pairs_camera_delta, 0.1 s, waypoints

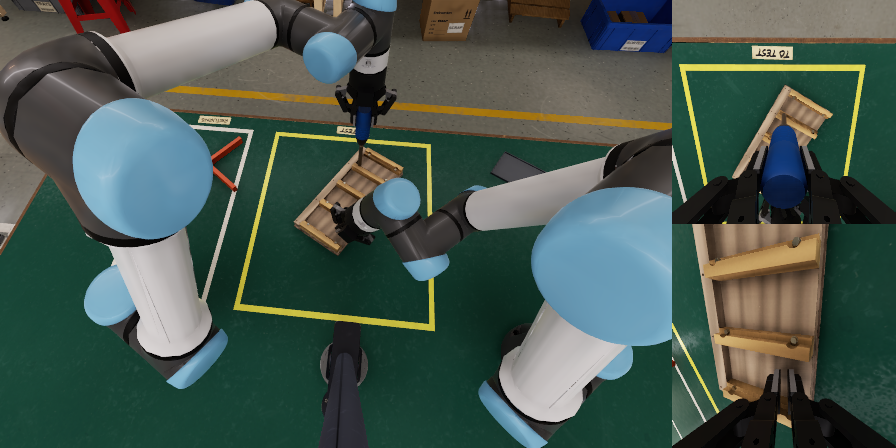R 18 13 902, -34 21 92, 73 67 11, 7. L 65 -251 845, 0 46 89, 99 9 -5, 35. Camera 845, 0 -47 -88

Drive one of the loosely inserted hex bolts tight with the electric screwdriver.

R: position x=-1 y=+2 z=+7 rotation rx=-0.2 ry=+0.0 rz=-0.1 grip=+1 | L: position x=-1 y=+3 z=+5 rotation rx=-0.2 ry=-0.4 rz=+0.2 grip=-15
